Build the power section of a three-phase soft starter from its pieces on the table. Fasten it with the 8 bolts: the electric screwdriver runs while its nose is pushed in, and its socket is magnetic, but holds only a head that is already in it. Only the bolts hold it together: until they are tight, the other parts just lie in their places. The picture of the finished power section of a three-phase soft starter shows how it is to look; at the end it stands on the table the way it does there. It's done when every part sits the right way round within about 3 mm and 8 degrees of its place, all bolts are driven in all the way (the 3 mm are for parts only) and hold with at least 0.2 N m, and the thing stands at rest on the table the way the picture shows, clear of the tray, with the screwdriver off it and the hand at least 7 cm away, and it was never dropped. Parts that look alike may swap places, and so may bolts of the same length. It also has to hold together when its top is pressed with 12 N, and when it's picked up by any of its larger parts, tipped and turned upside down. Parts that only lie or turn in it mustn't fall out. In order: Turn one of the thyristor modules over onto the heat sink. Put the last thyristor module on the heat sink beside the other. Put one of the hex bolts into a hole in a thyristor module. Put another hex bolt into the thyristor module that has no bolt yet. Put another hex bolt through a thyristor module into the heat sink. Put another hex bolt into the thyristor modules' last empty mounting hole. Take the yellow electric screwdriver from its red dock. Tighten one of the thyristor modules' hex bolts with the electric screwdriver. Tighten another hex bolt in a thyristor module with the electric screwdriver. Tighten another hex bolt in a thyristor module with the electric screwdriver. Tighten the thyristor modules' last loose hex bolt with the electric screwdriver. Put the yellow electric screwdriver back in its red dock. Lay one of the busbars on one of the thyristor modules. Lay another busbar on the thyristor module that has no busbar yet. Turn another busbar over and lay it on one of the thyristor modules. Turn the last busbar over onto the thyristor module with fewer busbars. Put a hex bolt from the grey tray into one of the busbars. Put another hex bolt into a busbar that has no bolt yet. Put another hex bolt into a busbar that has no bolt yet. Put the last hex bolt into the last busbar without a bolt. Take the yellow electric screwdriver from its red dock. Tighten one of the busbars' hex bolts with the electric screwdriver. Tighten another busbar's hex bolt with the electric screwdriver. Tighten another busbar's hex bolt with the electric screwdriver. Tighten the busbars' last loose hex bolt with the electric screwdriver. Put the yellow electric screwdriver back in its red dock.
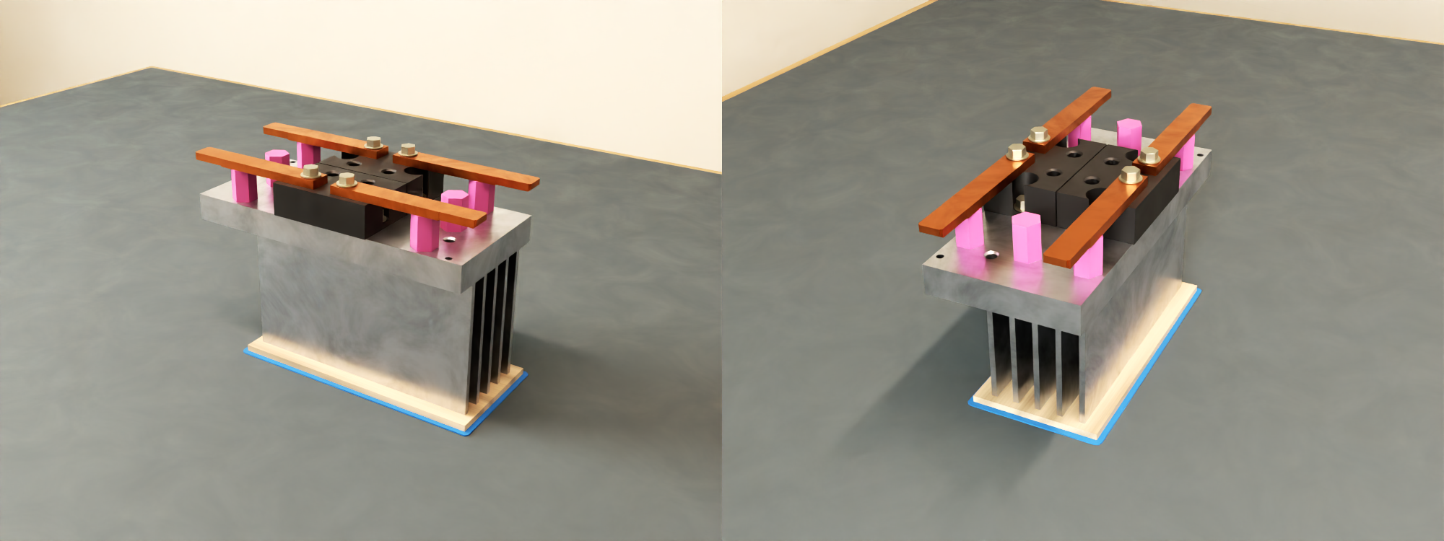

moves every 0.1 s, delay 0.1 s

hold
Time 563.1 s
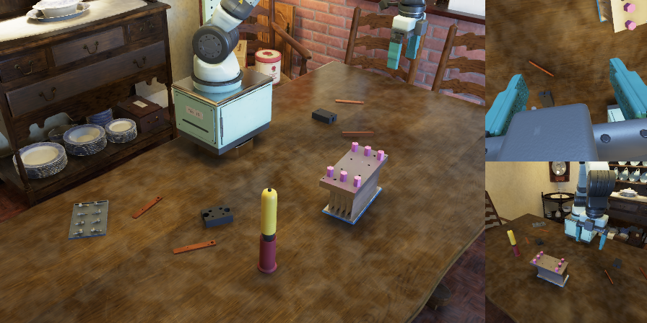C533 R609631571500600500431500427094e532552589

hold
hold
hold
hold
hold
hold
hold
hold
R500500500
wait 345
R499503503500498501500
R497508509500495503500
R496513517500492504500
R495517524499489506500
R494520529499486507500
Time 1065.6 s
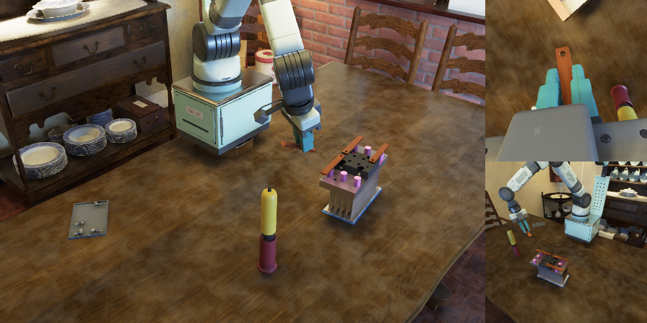C533 R537653498521593529546517413015e504556548

R543503511505487485500
R544508513505487486500
R543513515505488486500
R542517517505488485500
R539522516505489486500
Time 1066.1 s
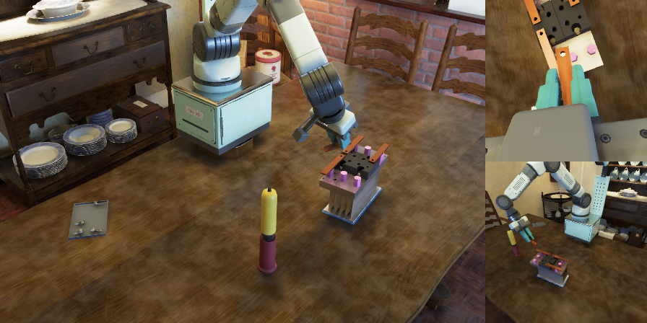C533 R560656505535583544569509428015e507564541

R536527515505489488500
R526531511504492491500e514530484
R515534508503496494500
R507532504501499497500
R502528501
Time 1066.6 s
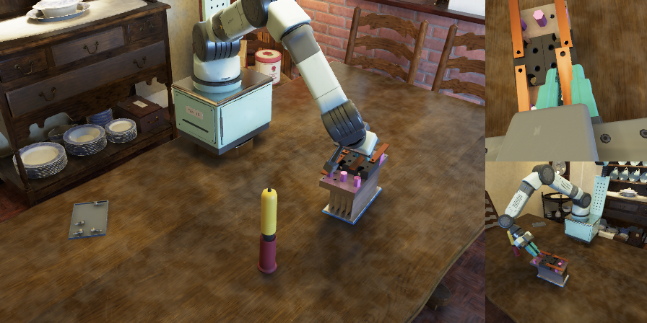C533 R576670512542572556580500441015e513579532

R500517500
hold
hold
hold
hold
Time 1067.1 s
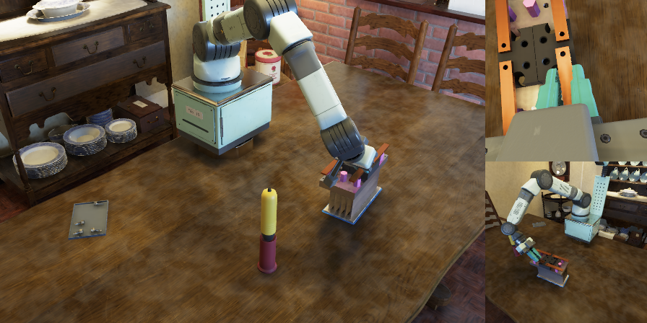C533 R576678512542571556580499441015e514584529

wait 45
R500502499
R501504499500501500500
R501504500
R500503500
R500503500
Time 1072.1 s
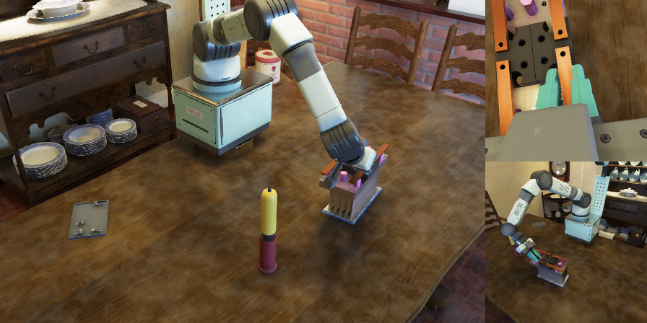C533 R577679512543571556580499440015e514585529

R500503500
R500503500
R500503500
R500503500
R500500500
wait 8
R500500500500500500514
R500500500500500500510
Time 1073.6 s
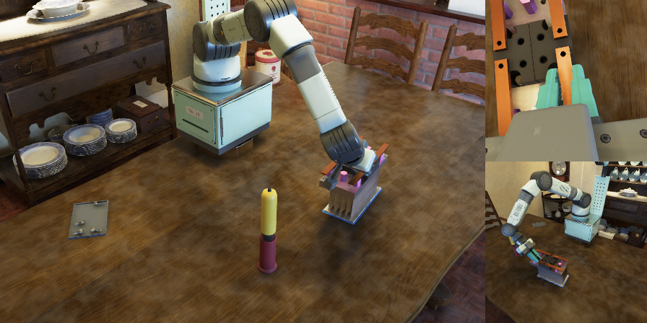C533 R577680512543571556580499440015e514585529

hold
hold
hold
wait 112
R499496499
R498487498
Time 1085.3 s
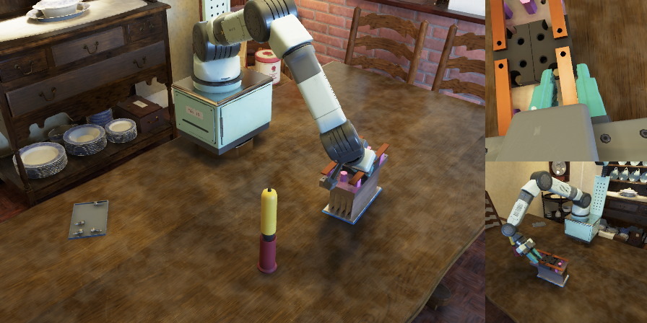C533 R577680512543571556580499440025e514585529

R492478495500502502500
R481473493501507504500
R470475490501512506500
R465484489502515508500
R464492489502516509500
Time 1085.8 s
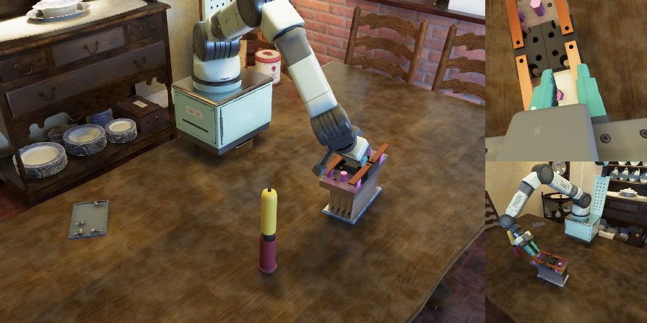C533 R569670509544573552574503433025e509576532

R465496491503517509500
R463497491503518509500
R464498492503517508500
R464498491502517508500
R467499491502517508500
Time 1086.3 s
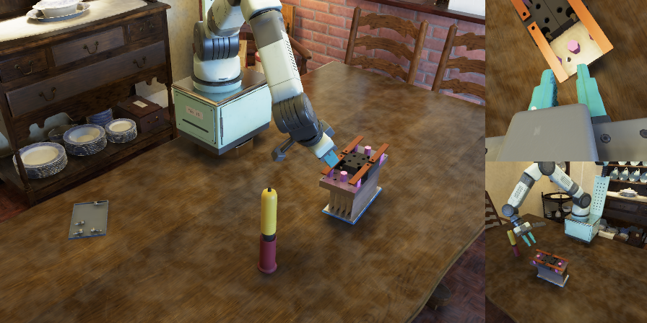C533 R552667504547578542551516415025e500567536

R468500491503518508500e494490507
R468501491503518508500
R469502492503518508500
R469502493503518508500
R470502493503517507500
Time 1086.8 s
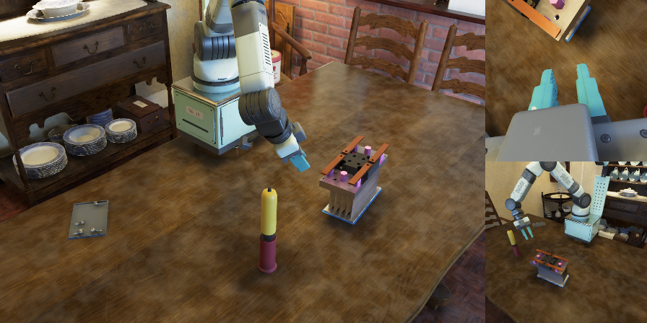C533 R533667499547583530515526405025e496561539

R469502493503517506500
R469502493503518506500
R469503494504519507500
R471503494504518507500
R471504494503518506500
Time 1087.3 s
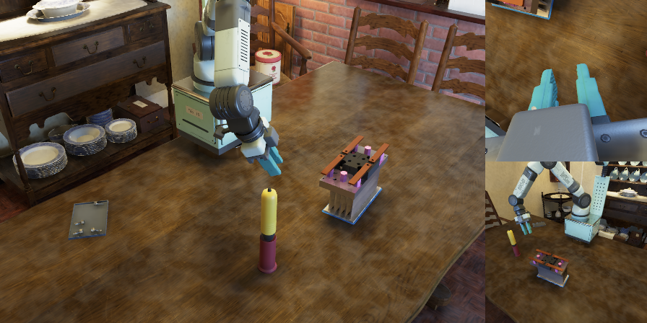C533 R517669496545587520480531407025e492559541

R470505494503518506500
R469505494503518506500
R470506495503519506500
R470506495503519505500
R471505496503519505500
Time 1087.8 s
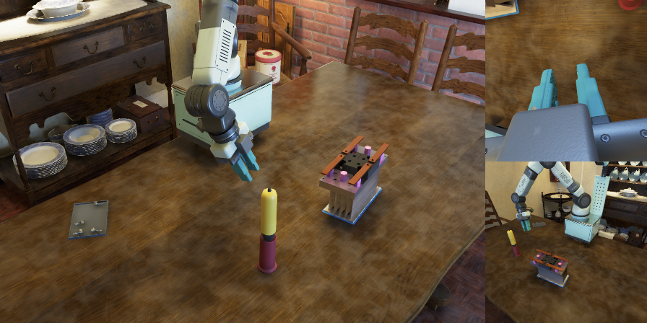C533 R501671493540591511447533422025e489558541

R471506496503519505500
R471506497503519505500e500502498
R471506498503518505500
R472505500503518505500
R471506500503519504500
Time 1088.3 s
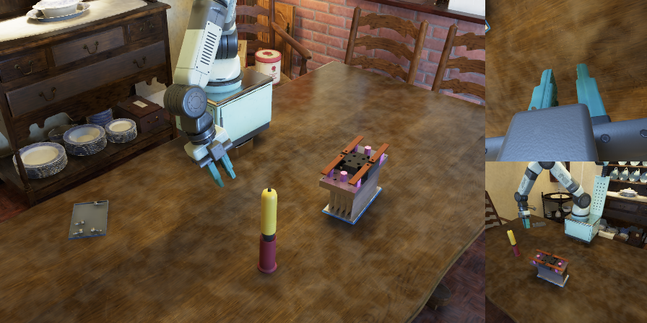C533 R486674491535594503422531446025e488559540

R471506500503519504500
R470506501503519504500
R471506502503519504500
R470506503502519504500
R471506504502519504500
